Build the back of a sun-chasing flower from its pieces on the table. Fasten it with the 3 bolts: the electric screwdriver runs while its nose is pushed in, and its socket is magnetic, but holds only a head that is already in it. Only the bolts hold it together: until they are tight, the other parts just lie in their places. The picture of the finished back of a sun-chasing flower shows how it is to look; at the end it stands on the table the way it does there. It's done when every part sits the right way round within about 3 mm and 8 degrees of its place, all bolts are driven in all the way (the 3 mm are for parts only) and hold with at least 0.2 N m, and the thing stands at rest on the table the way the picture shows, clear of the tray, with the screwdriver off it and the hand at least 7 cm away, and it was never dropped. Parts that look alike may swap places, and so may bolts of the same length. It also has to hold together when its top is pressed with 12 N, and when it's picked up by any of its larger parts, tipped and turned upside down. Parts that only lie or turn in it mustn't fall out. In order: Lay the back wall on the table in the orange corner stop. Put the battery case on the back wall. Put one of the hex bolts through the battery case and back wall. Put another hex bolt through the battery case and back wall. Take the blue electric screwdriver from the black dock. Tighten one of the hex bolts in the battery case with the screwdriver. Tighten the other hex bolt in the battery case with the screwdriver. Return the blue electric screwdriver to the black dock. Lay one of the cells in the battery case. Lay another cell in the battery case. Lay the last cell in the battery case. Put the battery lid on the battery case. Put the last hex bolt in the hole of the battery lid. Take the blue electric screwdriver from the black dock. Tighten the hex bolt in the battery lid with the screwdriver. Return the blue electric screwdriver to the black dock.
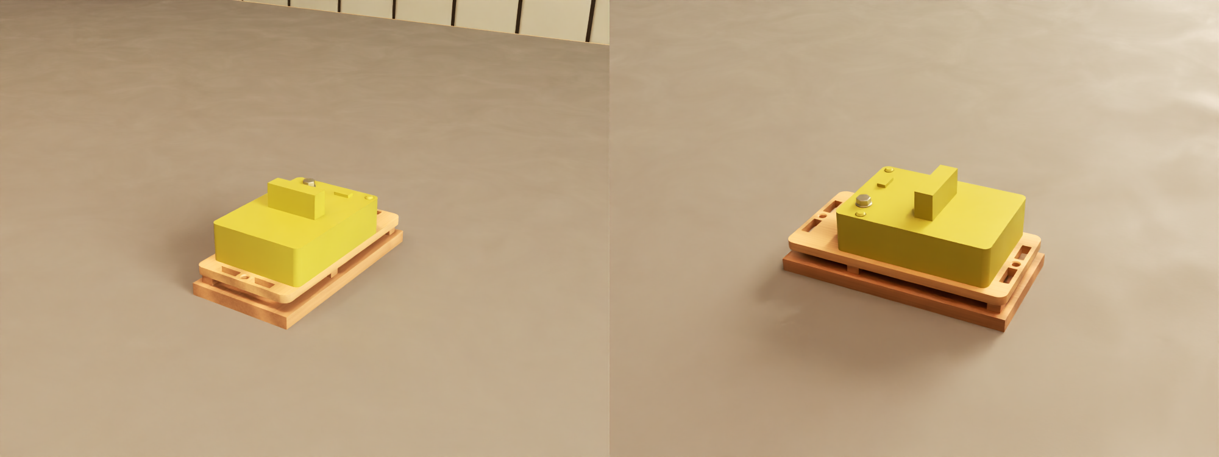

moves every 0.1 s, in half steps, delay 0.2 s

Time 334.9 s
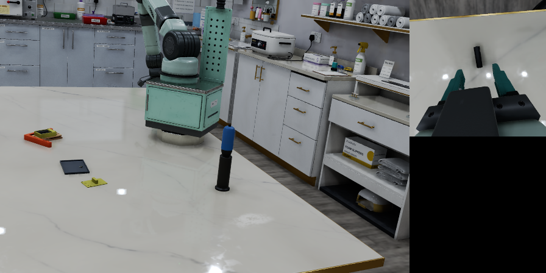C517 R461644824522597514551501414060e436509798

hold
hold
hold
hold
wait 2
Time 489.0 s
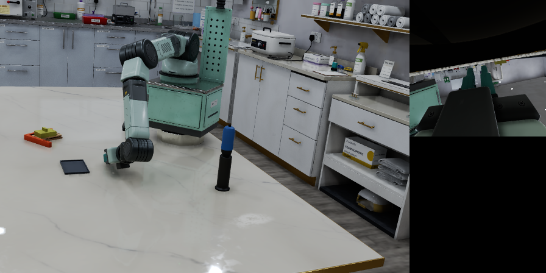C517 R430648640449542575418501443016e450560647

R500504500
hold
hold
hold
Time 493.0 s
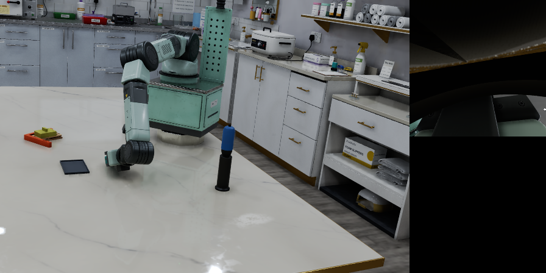C517 R430649639449542575418501443006e450562647

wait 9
R500494500
R499488503
R492482507495500498500
R484476513491500495500
R467472524485498491500
R452472537481498484500
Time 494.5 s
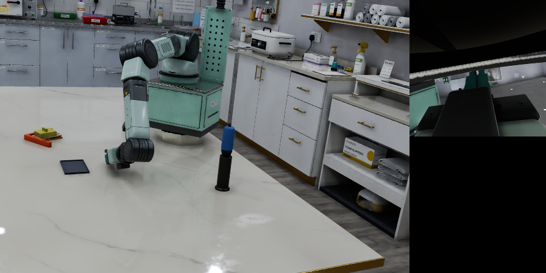C517 R429647641449545573418500443006e447555648

R438472549475500480500
R432476556470500480500e413404572
R432482560469498478500
R432484560469498478500
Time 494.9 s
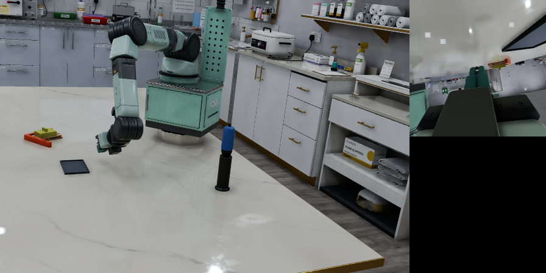C517 R420641648453558566419501442006e437540654

R430488561469498476500
R429492559469498476500e432438610
R427494560469498476500
R429496559469498476500
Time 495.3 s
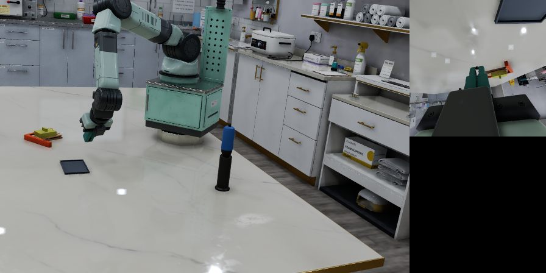C517 R403638662465581548420501440006e417520679

R430496561469498476500
R428496562469498478500e452480632
R430498561469498478500
R431502558469498476500
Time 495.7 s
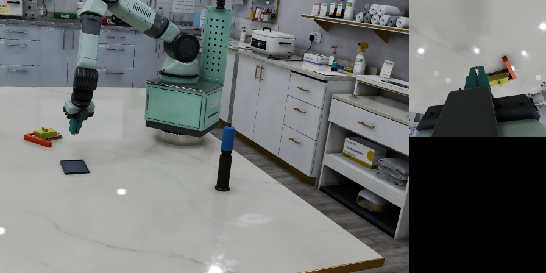C517 R388637675480594527421501439006e405512705

R430504556469500476500
R426504558469500476500
R434504555472498479500
R447506550475498482500e485564616
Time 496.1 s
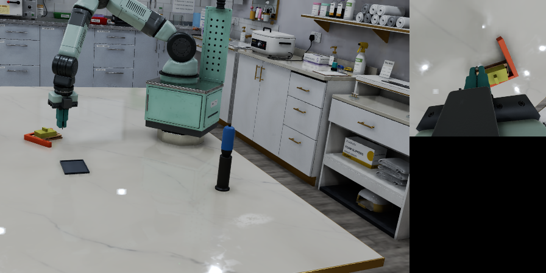C517 R373637687497600505421501438006e398518735

R463508532482498488500
R476506521488498492500
R488502507
R495502504499500498500
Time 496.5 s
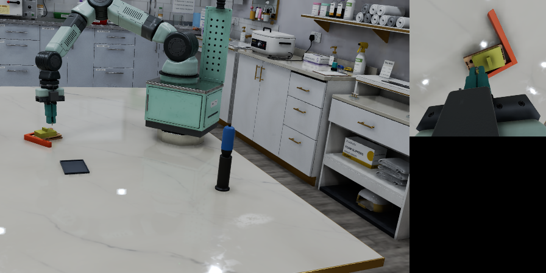C517 R363638695509599489422500437006e395528753

hold
hold
hold
hold
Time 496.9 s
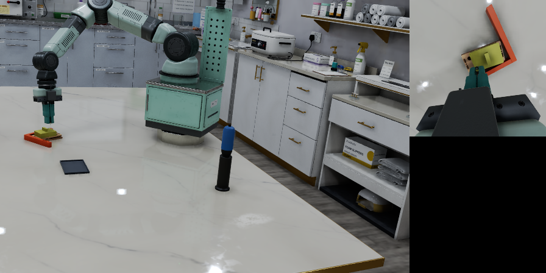C517 R362639696510599488422500437006e395529753

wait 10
R497504503
R494506507
R495506509
R496506506
R499510503
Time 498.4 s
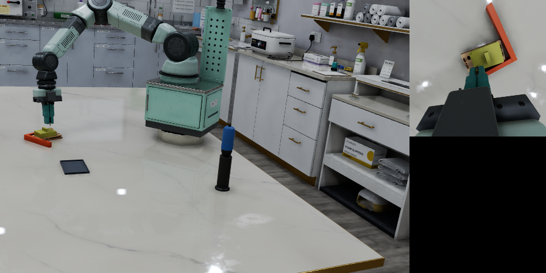C517 R361639697510599488422500437006e395530754

R500512500
R500512500
R500508500
R500506500
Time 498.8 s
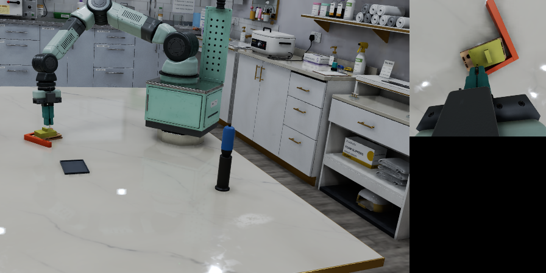C517 R361642698510599488422500437006e394532753

R500506500
R500506500
R500506500
R500500500
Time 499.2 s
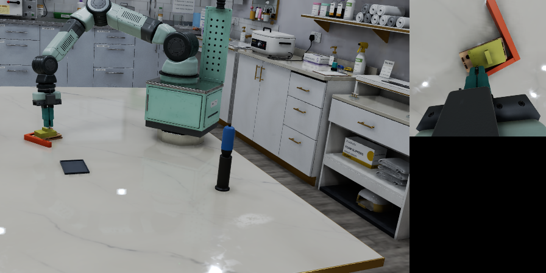C517 R361643698510599488422500437006e394532753

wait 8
R500502500
hold
R502502499
hold
hold
hold
R499498498
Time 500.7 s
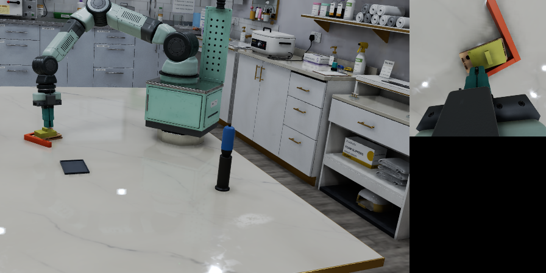C517 R361643698510599488422500437006e394532753

hold
R500498500
R503500501
hold
R500502500
